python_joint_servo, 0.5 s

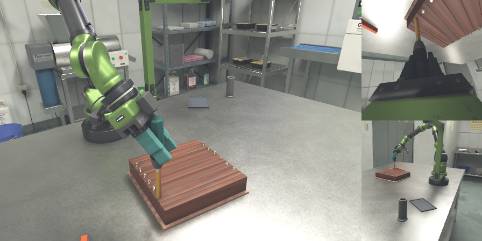R joints 49 25 35 103 16 46 -90, 482 -67 169, 46 39 -80, -64 77 0, 33. Camera 847 -312 432, -72 56 -41, 62 78 -2
arm.servo_j([0.862, 0.432, 0.606, 1.796, 0.271, 0.809, -1.580])
arm.gripper.move(0.033)

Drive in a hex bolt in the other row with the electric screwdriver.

arm.servo_j([0.860, 0.421, 0.603, 1.781, 0.257, 0.839, -1.571])
arm.gripper.move(0.000)
